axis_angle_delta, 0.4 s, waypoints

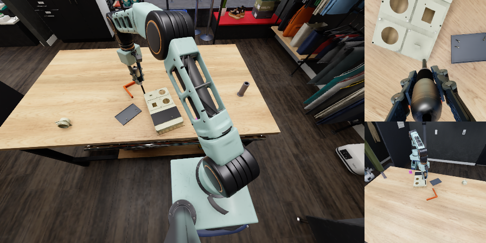R 585 330 929, -1 2 -100, -81 59 2, 30. Base. Camera -14 129 1427, 50 -5 -86, -9 -100 0

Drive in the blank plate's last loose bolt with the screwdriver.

position: 0.1 -0.1 -0.3; rotation: -0.85 -0.52 -0.12 0.4; gripper: 2.0
base: 0.0 0.0 0.0
